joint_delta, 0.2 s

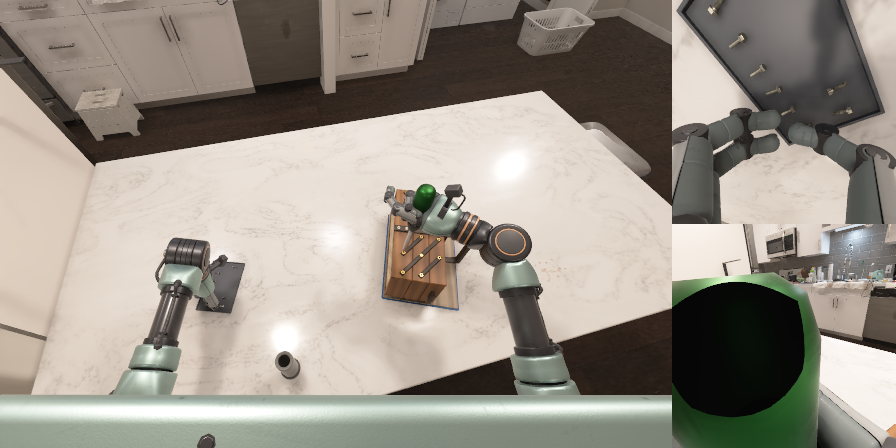R joints -6 15 111 92 -52 22, 517 -108 321, 57 82 -2, 82 -57 -3, 0, tips 0 6 137, 12 -31 60, -12 -31 61. L joints -2 11 94 -1 -93 49, 402 355 20, -2 22 -98, -66 -73 -15, 6, tips 0 12 130, 12 -11 131, -12 -11 131. Torso joints 796. Base. Head 0 56. Camera 124 0 785, 56 0 -83, 0 -100 0

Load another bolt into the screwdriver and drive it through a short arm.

R500504499499500503500t500512494i499542461m501542459 Lt500501500i500499500m500499500 B500500500 E500500
